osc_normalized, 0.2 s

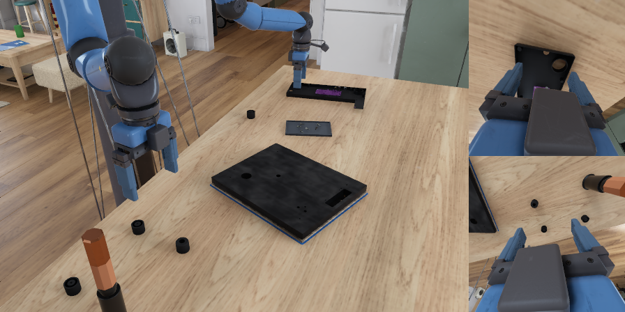R 431 -373 216, 0 0 -100, 0 -100 0, 94. L 240 599 46, 0 0 -100, -29 96 0, 94. Base. Camera 925 -780 638, -51 69 -52, 82 58 -4

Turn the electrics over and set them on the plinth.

[0.000, 0.000, 0.000, 0.000, 0.000, 0.000, -1.00, 0.000, 0.000, 0.000, 0.000, 0.000, 0.000, -1.00, 0.000, -0.125, 0.000]
